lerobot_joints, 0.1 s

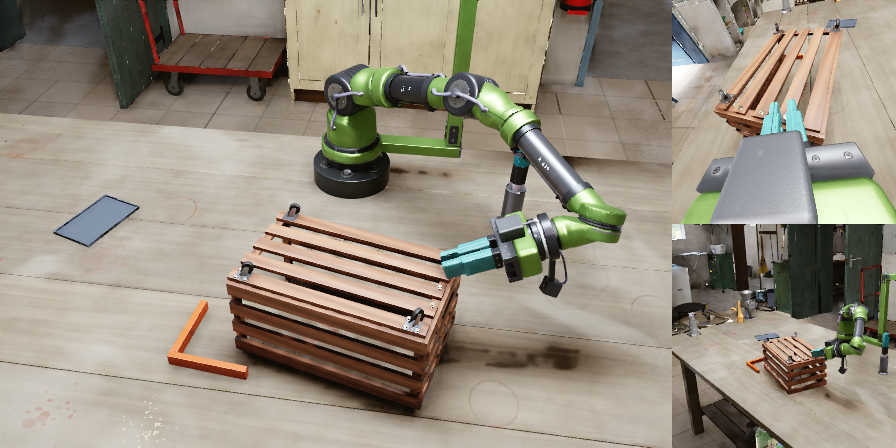R joints -53 68 -26 42 -88 136 64, 463 217 170, 16 -92 -34, -98 -18 0, 11. Camera 1207 175 805, -78 -14 -61, -16 99 -1
{"j1.pos": -53.5, "j2.pos": 68.1, "j3.pos": -26.1, "j4.pos": 42.1, "j5.pos": -88.0, "j6.pos": 136.4, "j7.pos": 63.9, "grip.pos": 12}

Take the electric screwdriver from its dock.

{"j1.pos": -53.5, "j2.pos": 68.1, "j3.pos": -26.1, "j4.pos": 42.1, "j5.pos": -88.0, "j6.pos": 136.4, "j7.pos": 63.9, "grip.pos": 12}
